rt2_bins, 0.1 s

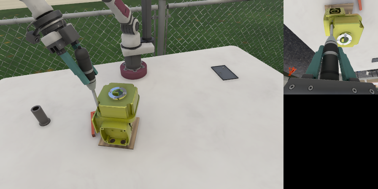R 456 -197 307, 20 36 -91, -86 50 1, 36. Camera 866 -125 561, -74 15 -65, 22 97 -4

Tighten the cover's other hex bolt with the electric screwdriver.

0 128 129 126 128 128 128 255
